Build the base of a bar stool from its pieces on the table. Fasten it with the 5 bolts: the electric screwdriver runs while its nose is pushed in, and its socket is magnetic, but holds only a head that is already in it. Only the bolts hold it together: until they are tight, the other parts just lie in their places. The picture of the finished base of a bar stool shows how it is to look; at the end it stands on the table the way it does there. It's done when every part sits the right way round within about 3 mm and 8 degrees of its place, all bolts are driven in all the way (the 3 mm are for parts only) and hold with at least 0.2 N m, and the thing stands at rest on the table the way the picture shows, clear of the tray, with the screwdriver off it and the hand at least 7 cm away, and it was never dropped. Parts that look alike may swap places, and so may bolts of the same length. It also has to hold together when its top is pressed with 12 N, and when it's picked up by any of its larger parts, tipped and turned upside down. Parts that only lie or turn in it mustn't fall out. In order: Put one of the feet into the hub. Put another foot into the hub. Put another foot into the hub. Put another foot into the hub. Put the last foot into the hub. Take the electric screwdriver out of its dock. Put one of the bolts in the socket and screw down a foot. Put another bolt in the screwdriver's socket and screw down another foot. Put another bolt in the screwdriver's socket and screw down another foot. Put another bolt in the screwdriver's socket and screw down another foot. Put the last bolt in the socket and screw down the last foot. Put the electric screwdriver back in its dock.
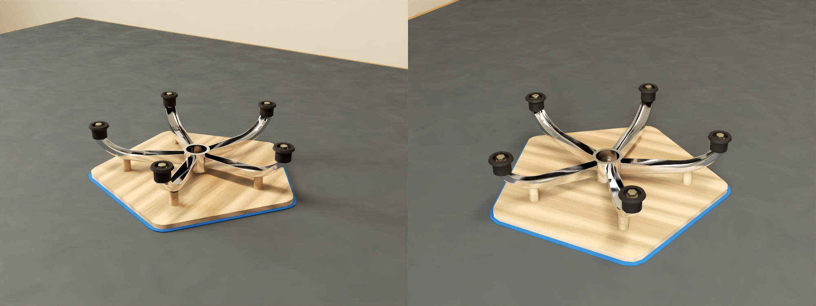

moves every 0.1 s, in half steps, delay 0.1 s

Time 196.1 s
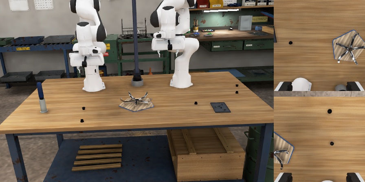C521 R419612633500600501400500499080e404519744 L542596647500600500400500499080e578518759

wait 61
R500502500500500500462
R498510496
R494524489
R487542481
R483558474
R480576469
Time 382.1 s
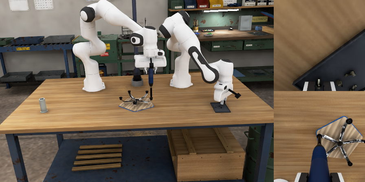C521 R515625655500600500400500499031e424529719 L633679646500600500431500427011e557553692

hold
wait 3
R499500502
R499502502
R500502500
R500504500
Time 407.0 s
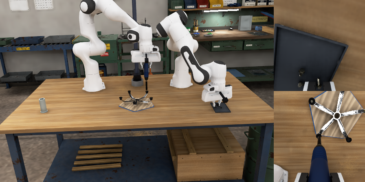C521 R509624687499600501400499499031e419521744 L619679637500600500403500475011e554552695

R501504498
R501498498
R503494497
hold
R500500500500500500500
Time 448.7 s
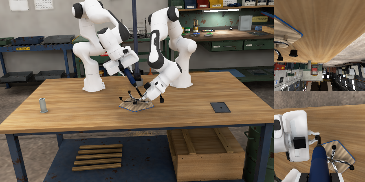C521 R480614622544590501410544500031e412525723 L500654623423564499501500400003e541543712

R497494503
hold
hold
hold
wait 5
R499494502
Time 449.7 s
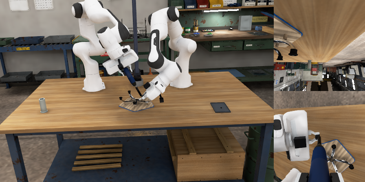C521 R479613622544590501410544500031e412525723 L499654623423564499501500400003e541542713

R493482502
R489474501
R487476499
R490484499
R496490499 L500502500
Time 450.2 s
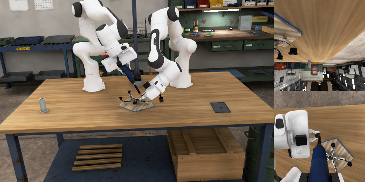C521 R477609623544590501410544500031e411524726 L499653623423564499501500400003e542542713

hold
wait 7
R502500501
R507510501
R510518501
R510520501
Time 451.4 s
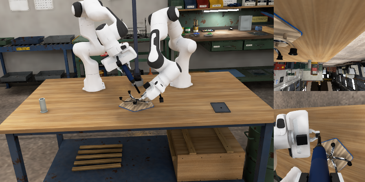C521 R478609622544590501410544500031e411524726 L499653623423564499501500400003e542542713

R507512498 L500498500
R504510498
R503508497
R503508500
R504508501
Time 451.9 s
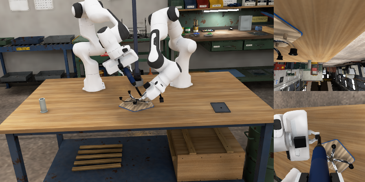C521 R479613622544590501410544500031e412525723 L499654623423564499501500400003e542542713

R504510501
R507510501
hold
hold
R502498501
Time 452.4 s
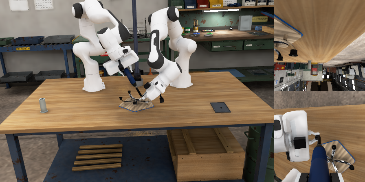C521 R480614622544590501410544500031e412525723 L500654623424564499501500400003e541543713

R499494502
R499494502
hold
hold
hold
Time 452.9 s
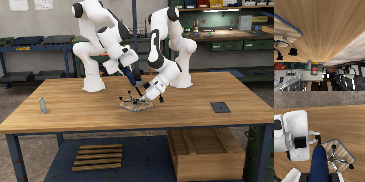C521 R479613622544590501410544500031e412525723 L499654623423564499501500400002e542542713

hold
hold
hold
hold
R496494499
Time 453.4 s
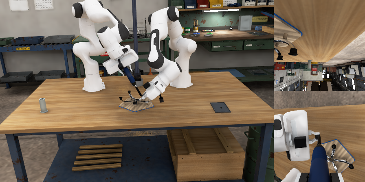C521 R479613622544590501410544500031e412525723 L499654623423564499501500400002e542542713

R491482498
R489474498
R490474499
R493484499
hold
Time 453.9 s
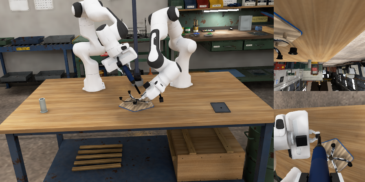C521 R478609622544590501410544500031e411524725 L499653623423564499501500400003e542542713

L500502500
R500498500
hold
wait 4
R500500500
R504510501
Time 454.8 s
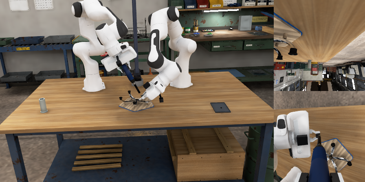C521 R477608622544590501410544500031e411524726 L499653623423564499501500400003e542542713

R510520504
R510522504
R507514501
R504508498
R504506501
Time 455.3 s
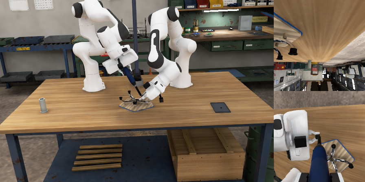C521 R479613622544590501410544500031e412524724 L499653623423564499501500400003e542542713

R504506501
R506508502 L500498500
R507510501
R506512502
R504510501
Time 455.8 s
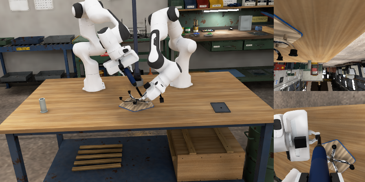C521 R480614622544590501410544500031e412525723 L500654623424565499501500400003e541543713

hold
R499498502
R496492502
R497492500
hold
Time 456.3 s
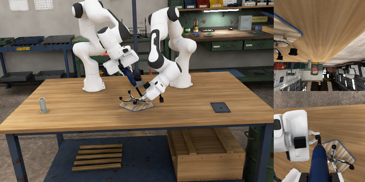C521 R480614622544590501410544500031e412525723 L499653623423564499501500400003e542542713

R500498500
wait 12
L500502500500500500523
hold
hold
hold
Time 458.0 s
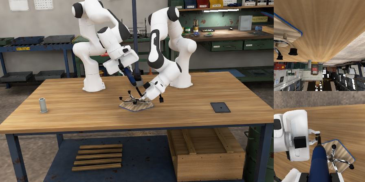C521 R480613623544590501410544500031e412525723 L499654623423564499501500400018e542542713

hold
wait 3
L500498500
L508492499
L521484500
L540480500496504499500
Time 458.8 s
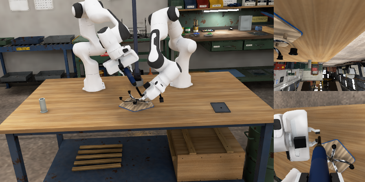C521 R480613622544590501410544500031e412525723 L500653623423564500501500400026e542542713

R499498502 L553482504489510498485e519482509
R499498513 L563488504480518496500
R499500526500500503500 L563496507471526493500
R499500547499500507500 L564502506465532491500
R497502567499500510500 L560506507464534490500
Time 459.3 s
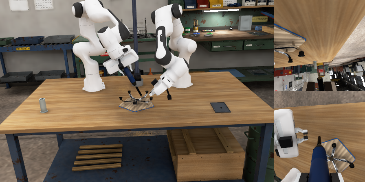C521 R480613625544590501410544500031e412524725 L513649624425566499489486402011e547538715

R498500584500500516500 L554508505464536490500
R498500594501500520500 L553510504465536491500
R501498599501498523500 L554510502465536491500e504500498
R500500603502498525500 L553510504464538490500
R498500605500500527500 L550512504465540488500
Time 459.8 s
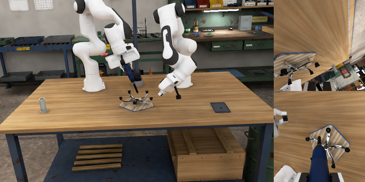C521 R479614646530595500405530500031e412520743 L528651625431572499456458421011e551536714

R498500605500500527500 L550512504467540489500
R498498602500498524500 L549510505467540489500
R499496598501498523500 L546510505467540489500
R498498591501500520500 L544508504467542489500
R495504581502500515500 L544508504468542491500
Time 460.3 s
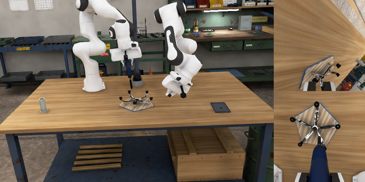C521 R478614673508600500400508499031e410519764 L541654627438579500428443459011e553535714

R497518561502500510500 L543506506468544491500
R498530541 L543508508470544489500e503498503
R498532520 L542508507470544489500
R500522506 L540508506471544491500
R500512500 L540506503472546489500
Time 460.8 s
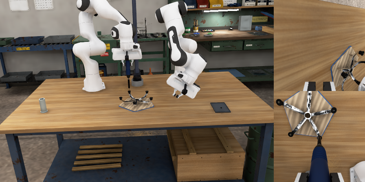C521 R477620687500600500400500500031e408521773 L552657629445584500416446508011e555534714

L541508504472546489500
L542510507474546490500
L543510508475548489500
L539510507475548489500e500502497
L539510505477548490500
